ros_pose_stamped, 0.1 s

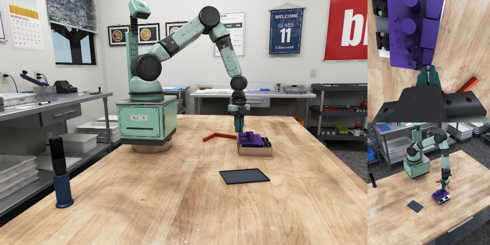R 410 103 76, 3 -6 -100, -92 -39 0, 8. Camera 391 -1065 372, -21 95 -22, 98 21 -2
pose: {position: {x: 0.4099, y: 0.1034, z: 0.0756}, orientation: {x: 0.832, y: -0.553, z: 0.028, w: 0.018}}
gripper: {position: 0.0083}

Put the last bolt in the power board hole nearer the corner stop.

pose: {position: {x: 0.4104, y: 0.1030, z: 0.0746}, orientation: {x: 0.830, y: -0.556, z: 0.040, w: 0.026}}
gripper: {position: 0.0003}
